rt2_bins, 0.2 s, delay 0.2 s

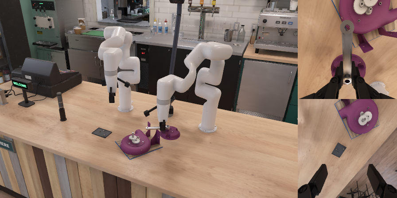R 442 -189 298, 2 1 -100, 87 48 2, 89. L 439 140 187, 1 0 -100, -87 -49 0, 17. Camera 1584 590 962, -81 -38 -44, -43 90 0

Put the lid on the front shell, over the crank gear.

0 125 107 99 128 129 100 0 124 94 135 128 128 98 255
